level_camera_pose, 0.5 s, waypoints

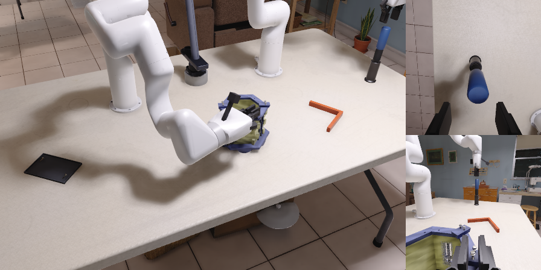R 151 652 946, 74 -3 67, 67 -1 -74, 12. L 732 528 1437, 0 100 0, -86 0 -51, 56. Camera 1572, 0 62 79, 100 0 0
R538663487574497567567499426012 L683632609500600500414500449056

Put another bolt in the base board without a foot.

R536654481575501566565515426012
